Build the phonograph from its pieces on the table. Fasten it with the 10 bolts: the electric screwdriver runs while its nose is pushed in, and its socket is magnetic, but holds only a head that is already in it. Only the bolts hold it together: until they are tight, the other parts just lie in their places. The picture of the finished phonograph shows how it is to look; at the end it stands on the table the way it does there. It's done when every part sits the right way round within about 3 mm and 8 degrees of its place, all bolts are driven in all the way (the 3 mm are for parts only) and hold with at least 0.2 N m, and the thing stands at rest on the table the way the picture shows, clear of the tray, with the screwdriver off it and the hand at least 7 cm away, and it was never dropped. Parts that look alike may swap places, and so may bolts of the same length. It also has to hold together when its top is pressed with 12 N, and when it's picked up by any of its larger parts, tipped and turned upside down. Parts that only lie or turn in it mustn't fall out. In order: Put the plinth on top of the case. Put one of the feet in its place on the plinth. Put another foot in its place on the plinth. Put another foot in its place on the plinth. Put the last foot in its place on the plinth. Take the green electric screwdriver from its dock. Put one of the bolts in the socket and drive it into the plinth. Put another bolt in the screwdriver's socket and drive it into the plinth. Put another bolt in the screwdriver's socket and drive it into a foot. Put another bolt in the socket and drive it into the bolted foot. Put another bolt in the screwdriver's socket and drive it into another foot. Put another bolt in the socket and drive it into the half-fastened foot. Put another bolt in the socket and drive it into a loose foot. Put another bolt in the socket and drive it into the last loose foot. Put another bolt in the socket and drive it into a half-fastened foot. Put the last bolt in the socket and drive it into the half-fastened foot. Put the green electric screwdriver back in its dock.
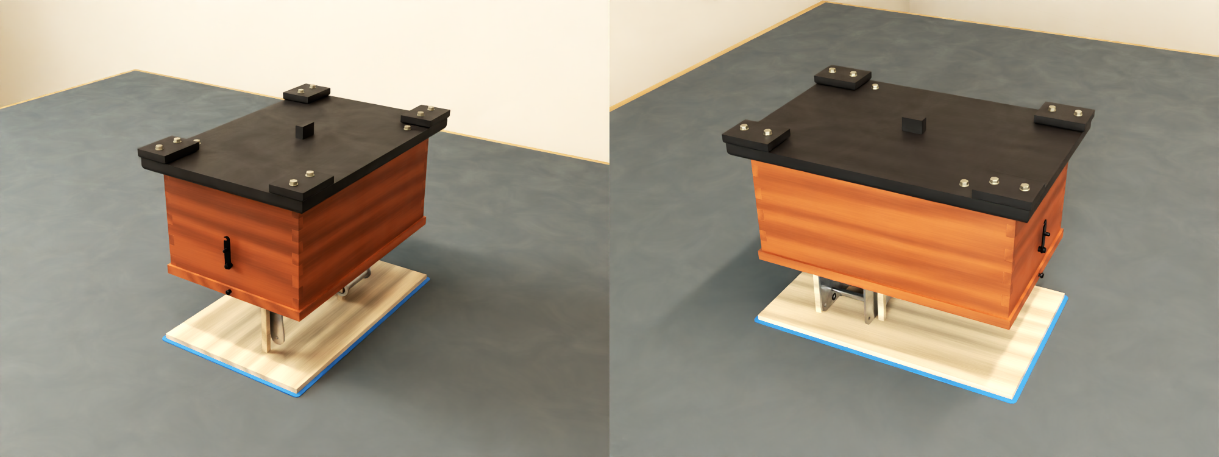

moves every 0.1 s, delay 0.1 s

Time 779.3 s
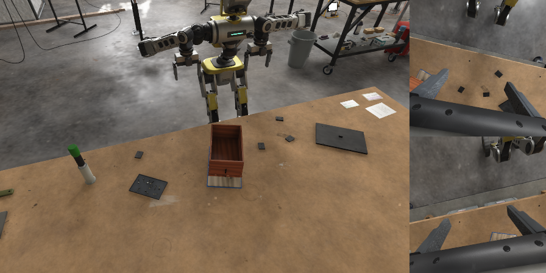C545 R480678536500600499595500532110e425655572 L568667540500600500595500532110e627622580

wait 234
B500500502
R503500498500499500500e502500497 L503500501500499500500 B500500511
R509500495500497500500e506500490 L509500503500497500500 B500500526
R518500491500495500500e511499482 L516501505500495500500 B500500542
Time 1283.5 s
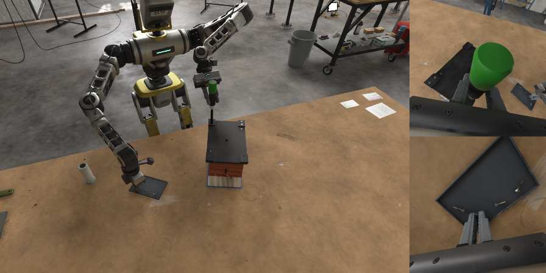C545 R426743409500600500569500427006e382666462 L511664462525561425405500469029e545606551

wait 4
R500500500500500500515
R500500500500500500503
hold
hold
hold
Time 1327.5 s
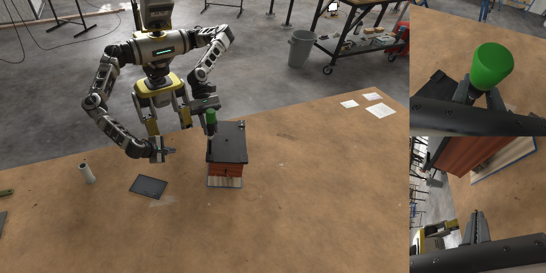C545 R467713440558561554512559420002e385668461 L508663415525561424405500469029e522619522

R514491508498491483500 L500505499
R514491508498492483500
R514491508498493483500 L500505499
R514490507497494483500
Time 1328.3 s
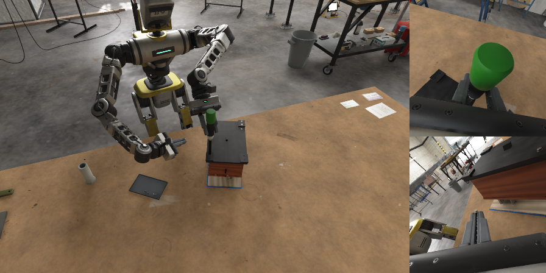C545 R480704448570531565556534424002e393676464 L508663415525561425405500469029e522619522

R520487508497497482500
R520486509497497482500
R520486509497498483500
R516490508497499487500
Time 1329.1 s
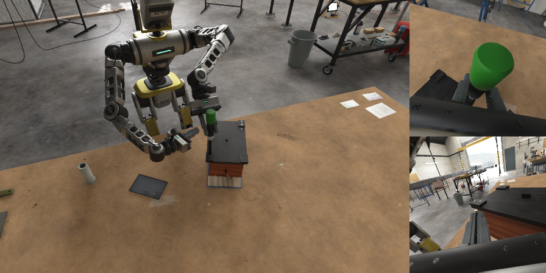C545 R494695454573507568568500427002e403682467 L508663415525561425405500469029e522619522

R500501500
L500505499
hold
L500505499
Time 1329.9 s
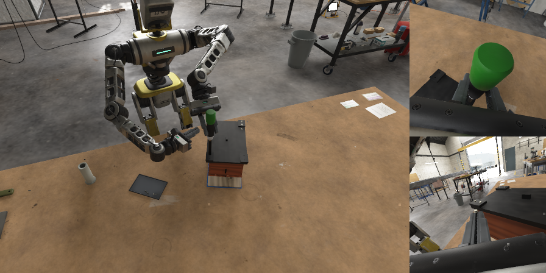C545 R494695454573507568568500427002e403682467 L508663415525561425405500469029e522619522

L499506499
hold
hold
hold
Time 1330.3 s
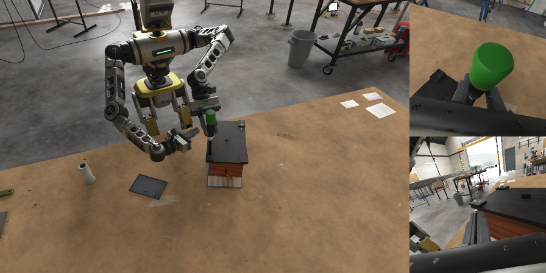C545 R494695454573507568568500427002e403682467 L508664415525561425405500469029e522619522

hold
hold
hold
hold
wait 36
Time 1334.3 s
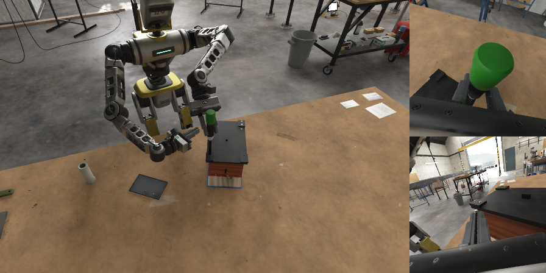C545 R494695454573507568568500427002e403682467 L508664415525561425405500469029e522619522

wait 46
L500501499
L500492499
L500482501
L497470508
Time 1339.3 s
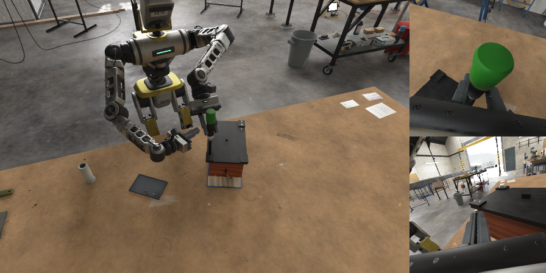C545 R494695454573507568568500427002e403682467 L508663415525561425405500469029e522619522

L493468521
L488481535
L484490543e513472525
L482493548
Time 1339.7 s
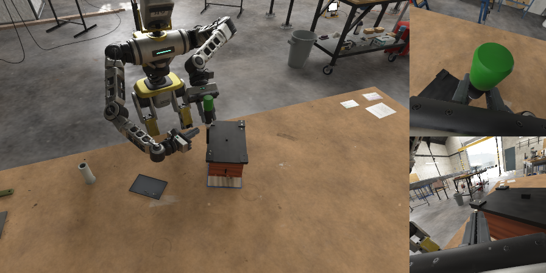C545 R494695454573507568568500427002e403682467 L505652423525561425405500469029e525611528

L482495548
L483499545
L486504537e503487516
L492512521
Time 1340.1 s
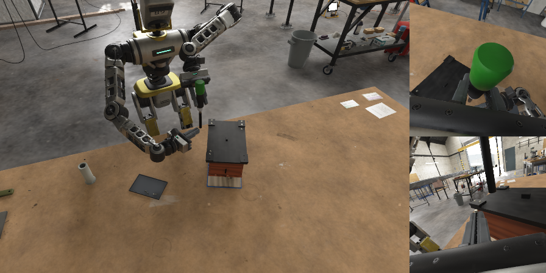C545 R494695454573507568568500427002e403681467 L498650444525561424405500469029e530601539

L497515508
L499510502
hold
hold
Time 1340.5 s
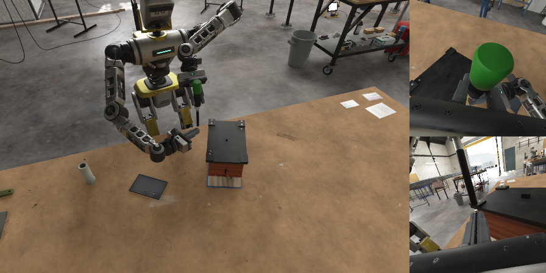C545 R494695454573507568568500427002e403681467 L495655450525561425405500469029e530600540

hold
hold
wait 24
L500501500
L499502499
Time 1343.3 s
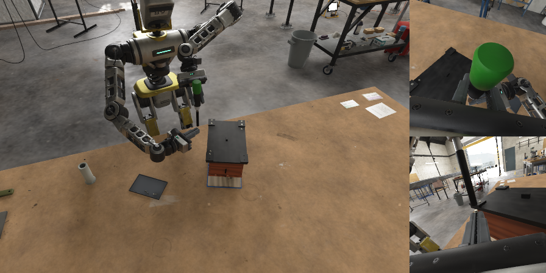C545 R494695454573507568568500427002e403681467 L495655450525561425405500469029e530600540

L499504499
L499505500
L500505501
L500503501
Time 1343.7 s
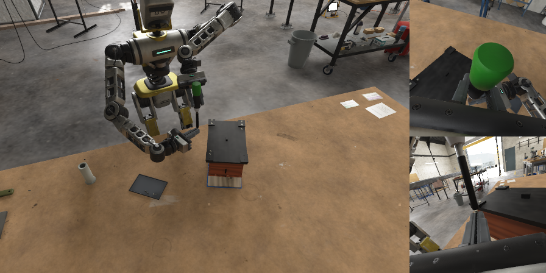C545 R494695454573507568568500427002e403681467 L495657449525561425405500469029e530601539

L500503501
L500503501
L500504500
L500504500
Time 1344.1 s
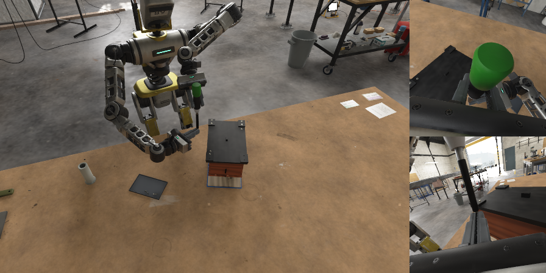C545 R494695454573507568568500427002e403681467 L495659450525561425405500469029e530602539

L500505500
L500505500
L500505500
L500506500
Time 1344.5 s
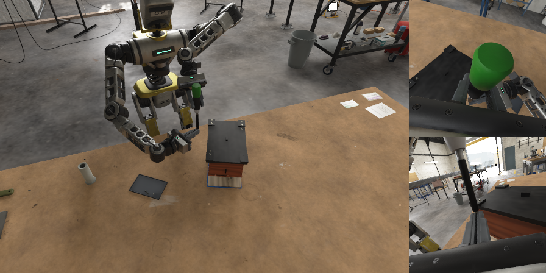C545 R494696454573508568568500427002e403681467 L495659449525561425405500469029e530602538

L500506500
L500506500
R500497501501499499500 L500505499
hold
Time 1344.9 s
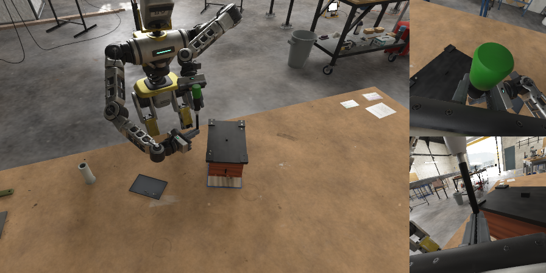C545 R494696454573507568568500427002e403681467 L495660449525561424405500469029e530602538

L500501500
L500498500
L500497500
L500498500
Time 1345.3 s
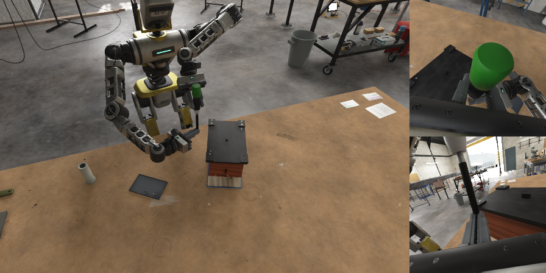C545 R494695454573507568568500427002e403681467 L495659449525561425405500469029e530602538

hold
hold
hold
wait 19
R500500500500500500514
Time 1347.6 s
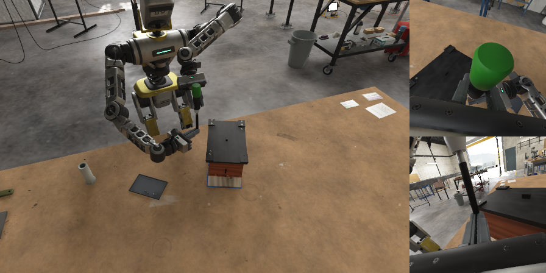C545 R494695454573506568569500427002e403681467 L495659449525561425405500469029e530602538

R500500500500500500507
hold
hold
R499501499 L500497501
R493502494 L501489500e498494504
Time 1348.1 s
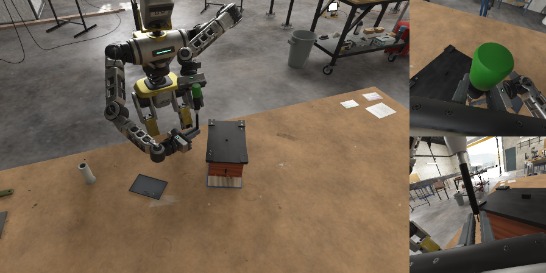C545 R494695454573506568568500427010e403681467 L495659449525561425405500469029e530602538

R486503488501501502500 L503480498
R482505484506502511504 L514480489
R482508484511502522500 L529486478
R483511485514504528500 L540491472e510510500
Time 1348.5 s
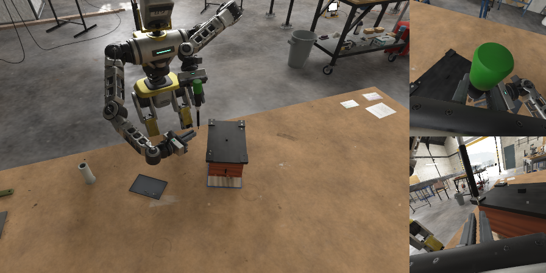C545 R489696450573509568567508426010e402680466 L497653447525561425405500469029e531601540

R484512486516505530500 L543492470
R484512487516507530500 L542492470
R486511488515508530500 L542494470
R486511488514509529500 L542496470
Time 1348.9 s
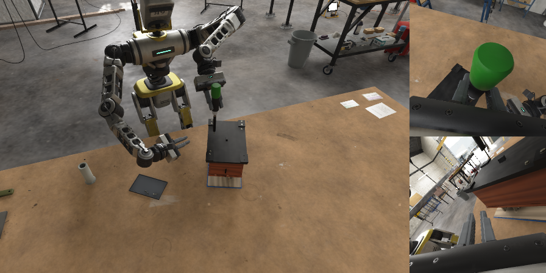C545 R482701444571525566548551429012e399675463 L515650434525561425405500469029e535606539

R487510488514511529500 L541497469
R487509489514512529500 L539498469
R488508490514513528500 L536497470
R489508490513515528500 L529498477
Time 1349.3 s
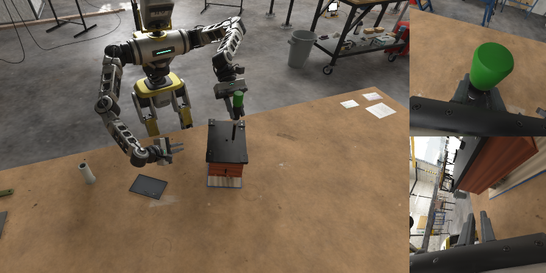C545 R476706438567541562508579439012e397670462 L533649420524562425405500469029e535615532

R490508490513516527500 L520499485
R489508489512517527500 L509498492
R489508489512518527500
R489508491511519526500 L499499500
